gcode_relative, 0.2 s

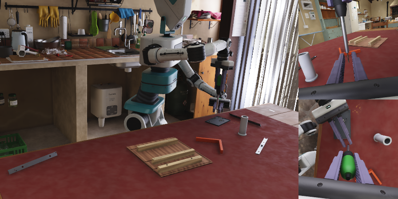R 429 -97 239, 1 -1 -100, 83 -55 1, 30. L 429 -86 99, 0 -100 -5, -100 0 0, 20. Base. Camera 589 -1949 702, -29 91 -29, 95 31 5

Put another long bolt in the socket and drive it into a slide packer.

T1 G91 G1 X-0.3 Y-2.8 Z1.5 A0.0 B0.0 C-0.3 S0.0
T2 G91 G1 X0.9 Y11.8 Z-3.3 A0.9 B-0.6 C0.0 S20.0
